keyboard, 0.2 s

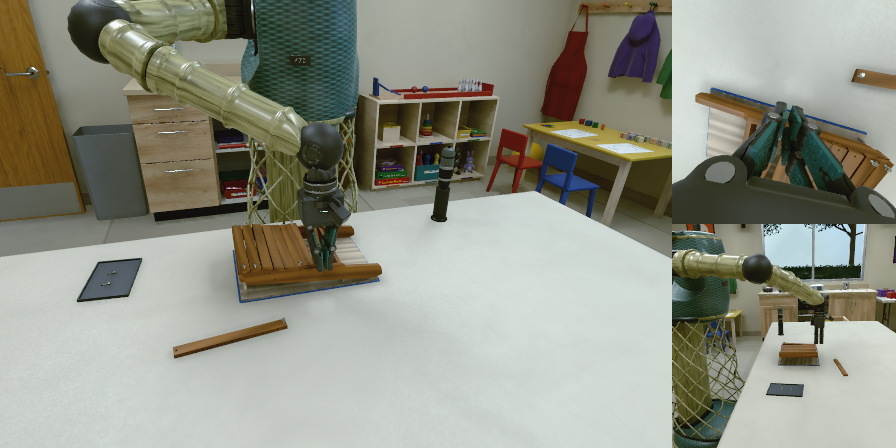R -21 433 711, 2 100 1, -96 3 -28, 6. Base. Camera 517, 1 45 89, 100 -2 0

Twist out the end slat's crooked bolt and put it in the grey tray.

> x6
